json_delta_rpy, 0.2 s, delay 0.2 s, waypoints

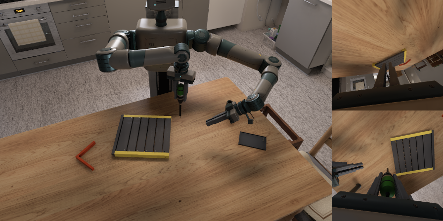R 501 118 275, 0 1 -100, -34 -94 -1, 37. L 548 272 136, 0 -80 -59, 95 -19 25, 9. Base. Camera 1431 93 1114, -70 -4 -71, -4 100 -2

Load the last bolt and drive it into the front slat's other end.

{"right": {"position": {"x": -63.3, "y": -63.6, "z": -48.0}, "rotation": {"roll": -0.4, "pitch": 0.4, "yaw": -0.6}, "grip": 0.21}, "left": {"position": {"x": -0.2, "y": 76.9, "z": -20.9}, "rotation": {"roll": 29.9, "pitch": -9.9, "yaw": -16.0}, "grip": 0.08}}
